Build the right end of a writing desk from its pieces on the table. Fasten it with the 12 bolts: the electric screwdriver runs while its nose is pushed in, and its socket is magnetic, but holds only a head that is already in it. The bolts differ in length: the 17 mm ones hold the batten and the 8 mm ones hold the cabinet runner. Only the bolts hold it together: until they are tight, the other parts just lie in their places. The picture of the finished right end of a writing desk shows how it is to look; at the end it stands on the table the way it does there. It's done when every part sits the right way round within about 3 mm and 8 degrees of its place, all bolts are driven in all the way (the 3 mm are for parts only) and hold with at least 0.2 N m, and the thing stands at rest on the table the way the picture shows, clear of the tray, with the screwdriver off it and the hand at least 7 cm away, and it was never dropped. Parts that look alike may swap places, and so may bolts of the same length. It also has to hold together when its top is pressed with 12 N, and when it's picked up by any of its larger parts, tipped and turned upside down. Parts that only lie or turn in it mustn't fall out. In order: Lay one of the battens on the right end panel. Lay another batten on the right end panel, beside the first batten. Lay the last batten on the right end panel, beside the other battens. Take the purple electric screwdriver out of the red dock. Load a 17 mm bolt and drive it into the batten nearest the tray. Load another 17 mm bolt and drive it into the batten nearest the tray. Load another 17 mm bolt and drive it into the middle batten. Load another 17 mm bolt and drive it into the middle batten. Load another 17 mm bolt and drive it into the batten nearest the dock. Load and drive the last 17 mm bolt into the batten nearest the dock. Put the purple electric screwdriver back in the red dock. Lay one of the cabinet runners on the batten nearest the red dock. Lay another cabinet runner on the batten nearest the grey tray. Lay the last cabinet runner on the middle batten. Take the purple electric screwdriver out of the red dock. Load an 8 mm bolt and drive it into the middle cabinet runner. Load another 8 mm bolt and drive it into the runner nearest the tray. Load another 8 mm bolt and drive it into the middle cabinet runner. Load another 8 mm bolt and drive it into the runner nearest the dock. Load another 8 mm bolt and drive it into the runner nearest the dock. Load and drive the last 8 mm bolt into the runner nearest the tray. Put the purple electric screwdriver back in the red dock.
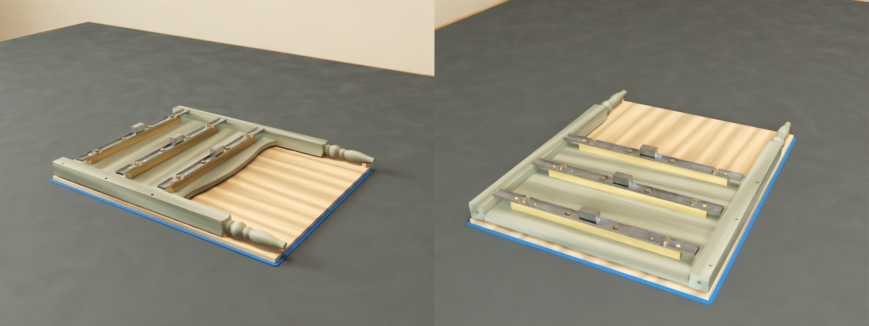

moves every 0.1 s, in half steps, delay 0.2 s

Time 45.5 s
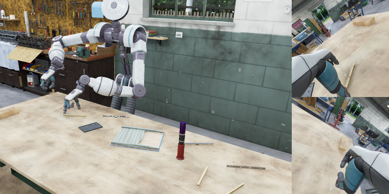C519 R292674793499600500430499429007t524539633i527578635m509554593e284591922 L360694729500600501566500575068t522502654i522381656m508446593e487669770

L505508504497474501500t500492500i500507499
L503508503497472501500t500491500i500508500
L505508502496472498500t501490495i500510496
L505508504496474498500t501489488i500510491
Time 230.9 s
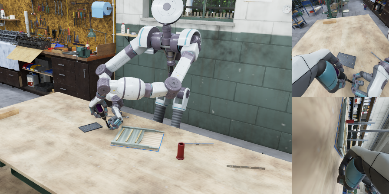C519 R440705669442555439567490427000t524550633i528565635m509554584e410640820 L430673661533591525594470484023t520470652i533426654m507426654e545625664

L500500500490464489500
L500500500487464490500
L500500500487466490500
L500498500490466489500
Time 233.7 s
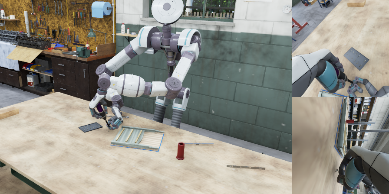C519 R440705669442555439567490427000t524550633i528565635m509554584e410640820 L429673660534590528583457535024t519470653i533427654m510425655e546625664

L494482495490468489500
L493482492491472491500t506465488
L489480491492478494500
L488480488495486496500
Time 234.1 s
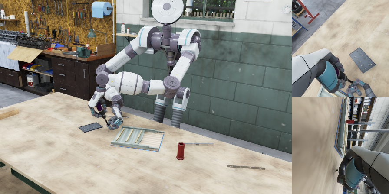C519 R440705669442555439567490427000t524550633i528565635m509554584e410640820 L428670659534589530570455556024t520470653i533427654m510425655e542623664

L490482489
L493488492498500499500
L497494497
hold
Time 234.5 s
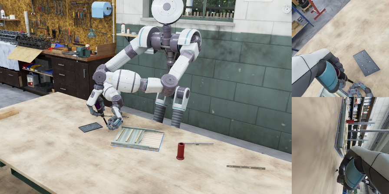C519 R440705669442555439567490427000t524550633i528565635m509554584e410640820 L426667657534589530565454561024t520470653i533426654m510425655e538620664

hold
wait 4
Lt506465488
hold
hold
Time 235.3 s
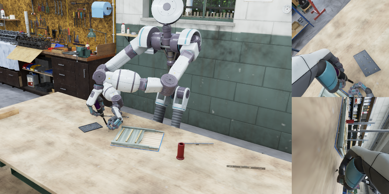C519 R440705669442555439567490427000t524550633i528565635m509554584e410640820 L426667657534589530565455561024t520470653i533426654m510425655e538620664

hold
hold
hold
hold
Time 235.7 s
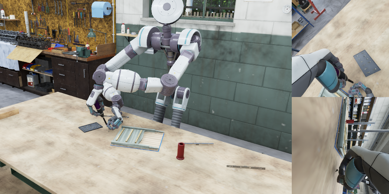C519 R440705669442555439567490427000t524550633i528565635m509554584e410640820 L426667657534589530565455561024t522470653i533426654m510425655e538620664

hold
hold
hold
hold
Lt504465488
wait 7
Li497519492
hold
hold
hold
hold
hold
Lm497520489
hold
hold
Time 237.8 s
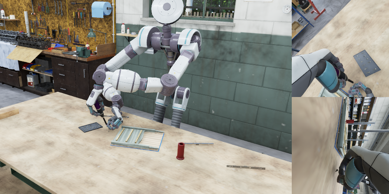C519 R440705669442555439567490427000t524550633i528565635m509554584e410640820 L426667657534589530565455561024t522470653i534426654m510425655e538620664

Lm499520489
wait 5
Lt503465488
hold
hold
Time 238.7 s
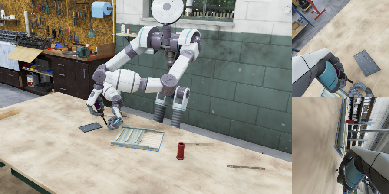C519 R440705669442555439567490427000t524550633i528565635m509554584e410640820 L426667657534589530565455561023t522470653i533426654m508426654e538620664

hold
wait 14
Lt503465488
hold
hold
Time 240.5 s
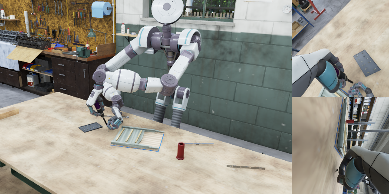C519 R440705669442555439567490427000t524550633i528565635m509554584e410640820 L426667657534589530565455561023t521470652i533426654m508426654e538620664

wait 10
R502498501 L500494500
R506494507t500499499i500502500m500500502 L503486499
R512486512504502502500t500495500i499506501m500498505 L510474498
R517480512510506502500t500493500i499508501m500500509 L524462495497500503500t503465489
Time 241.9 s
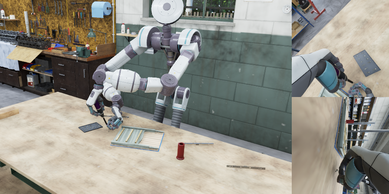C519 R440704669442555439567490427000t524550633i528565635m509554584e410640821 L426666657534589530565455561023t521470652i533426654m508426654e539620664

R517476506518510504500 L541454492493500506500
R515478496528516506500 L560454488492500507500e568498465
R510480487536520508500 L575458485489500510500
R505484478543518506500 L587466482487500514500
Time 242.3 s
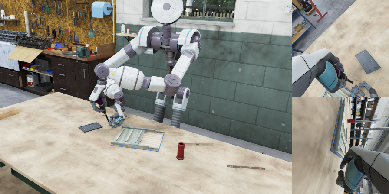C519 R443700671437560451562501422000t524544633i527573636m509554592e407636814 L434657655531592526567460563023t521470653i533426654m508426654e548619659

R500486476549514503500 L592472482486500516500
R498486475553506495500 L594474481485500513500
R497486477551500488500 L595476484485500513500t503465488e615502479
R495488478548494482500 L595478484484500515500m500520490
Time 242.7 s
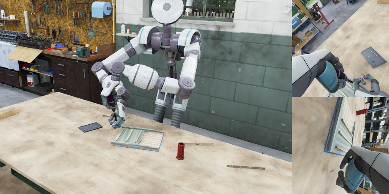C519 R443698668432570478555529422000t524543633i527573636m509554593e405628793 L452651651520597515571475566023t521470653i533426654m508426654e571622653

R495492478543488478500 L592478485484500515500
R492494479539484472500 L583482487486500511500
R489498480535480467500 L567486488490500508500m498519490
R489502482528476462500 L545490492493500506500e562492499
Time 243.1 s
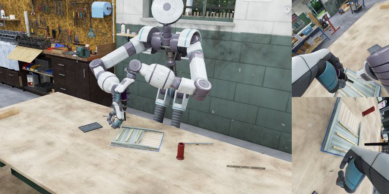C519 R443697665441581494564542436000t524543633i527573636m509554593e404621781 L469648648510599504572490568024t520470653i534427654m510425655e590622652

R489506482522472462500 L527492494496500505500
R487508485514470460500 L512496499
R489510486508470458500
R489516486504472458500 Lt504465488
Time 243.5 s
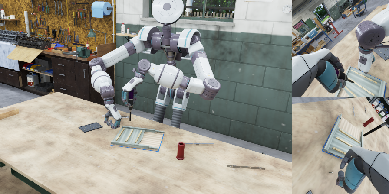C519 R441699661467594502587531461000t524543633i527573636m509554593e405617772 L478646646505600499573497569024t520470653i534427654m510425655e605621652

R489520486502474461500
R492526488501478470500
R492524488501484478500
R498524490501490487500 Lt505464488
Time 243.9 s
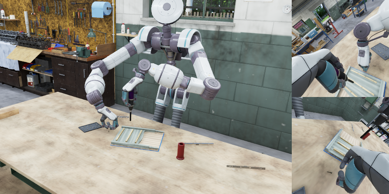C519 R440703658494600500598506479000t524543633i527573636m509554593e411622767 L478646646506600499573497569024t520470653i534427654m510425655e605621652

R499518493500496496500 L500498500
R499510497
hold
R502500501500500500500
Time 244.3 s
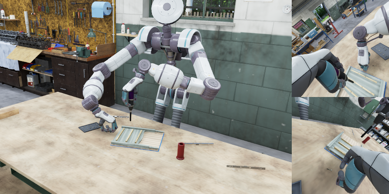C519 R440707657500600500599500484000t524543633i527573636m509554593e415625764 L478646646506600499573497569024t521470653i534427654m510425655e605621652

hold
R500500500
hold
hold
Lt505464488
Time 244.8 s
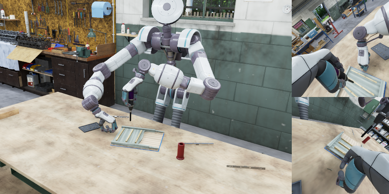C519 R440707657500600500599500484000t524543633i527573636m509554593e415625764 L478646646506600499573497569024t521470653i534427654m510425655e605621652

hold
hold
hold
hold
Lm497520490
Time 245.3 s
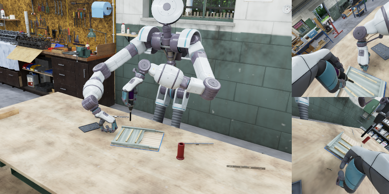C519 R440707657500600500599500484000t524543633i527573636m509554593e415625764 L478646646506600499573497569024t521470653i534427654m510425655e605621652

Lt505464488
hold
hold
hold
hold
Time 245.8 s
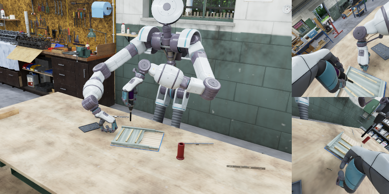C519 R440707657500600500599500484000t524543633i527573636m509554593e415625764 L478646646506600499573497569023t522470653i533427654m509426654e605621652

hold
hold
Li497518493
hold
hold
Lt503464488
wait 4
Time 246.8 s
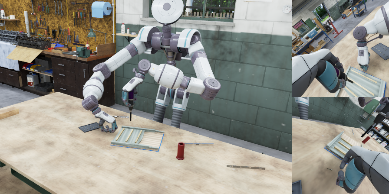C519 R440707657500600500599500484000t524543633i527573636m509554593e415625764 L478646646506600499573497569023t522470653i533426654m509426655e605621652

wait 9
Lt502464488
hold
hold
hold
hold
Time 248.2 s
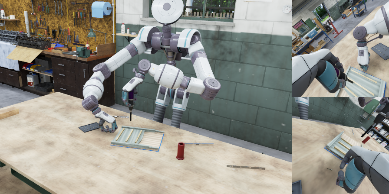C519 R440707657500600500599500484000t524543633i527573636m509554593e415625764 L478646646506600499573497569023t521470653i533427654m509426655e605621652

hold
R499500506500498500500
R500502515500494500500
R497504525500490500500
R497504536500488500500e486496520
R497504540500486500500
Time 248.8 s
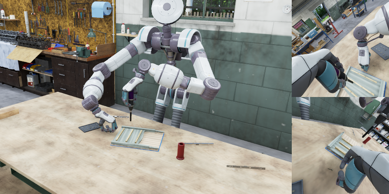C519 R440707659500600500599500487000t524543633i527573636m509554593e414625765 L478646646506600499573497569023t521470653i533427654m509426655e605621652

R497506536500486500500
R499510526501490498500
R499510513
R498510504500498500500
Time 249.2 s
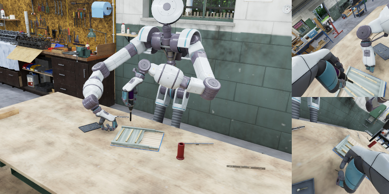C519 R440708666500600500600500496000t524543633i527573636m509554593e412625769 L478646646506600499573497569023t521470653i533427654m509426655e605621652

R499510502
hold
hold
hold
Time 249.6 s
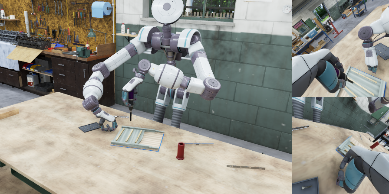C519 R439710667500600500600500498000t524543633i527573635m509554593e412626770 L478646646506600499573497569023t521470653i533427654m509426655e605621652

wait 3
R499502497
hold
hold
Rt500503500i500499501
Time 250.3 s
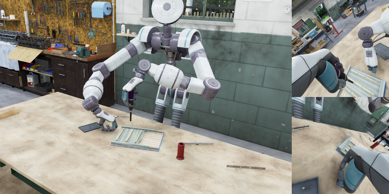C519 R439710667500600500600500498000t524543633i527572635m509554593e412626770 L478646646506600499573497569023t521470653i533427654m509426655e605621652

Rt500506500i500496500
hold
Rt500505500i501495500
Rt500504500i501496501
Rt500500499i500499500m500500499
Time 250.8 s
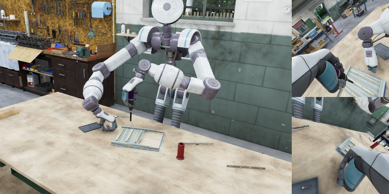C519 R439710667500600500600500498000t524549633i527569635m509554593e412626769 L478646646506600499573497569023t521470653i533427654m509426655e605621652

Rt500502498i500498499m500500496
Rt500502499i500498499
Rm500500496
Rm500500496e526546510
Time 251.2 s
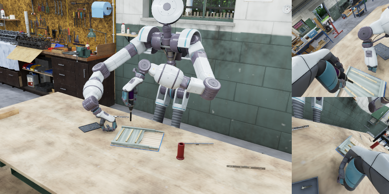C519 R439710667500600500600500498000t524550633i528567635m509554591e412626769 L478646646506600499573497569023t521470653i533427654m509426655e605621652

Rm500500496
Rm500500496
R500498500 L493496501501500498500
R502496501 L484500502502500496500
